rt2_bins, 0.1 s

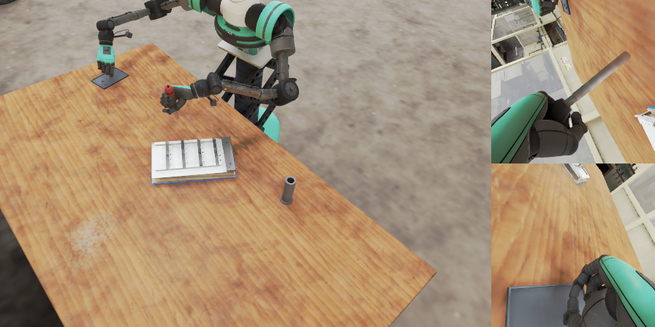R 588 -351 30, 17 -6 -98, 58 82 5, 0, tips 18 39 106, 20 52 108, 6 45 66, -10 42 59, -21 41 53. L 700 146 162, 93 2 -36, -1 100 2, 0, tips 35 -64 103, 20 -38 67, 6 -36 67, -9 -32 63, -22 -31 61. Base. Camera 1405 1048 1115, -55 -39 -74, -63 77 6

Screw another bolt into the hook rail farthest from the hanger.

0 127 134 127 126 125 150 255 128 128 128 128 128 128 128 128 128 128 128 128 128 128 128 128 113 123 123 136 130 255 128 128 128 128 128 128 128 128 128 128 128 128 128 128 128 128 128 128
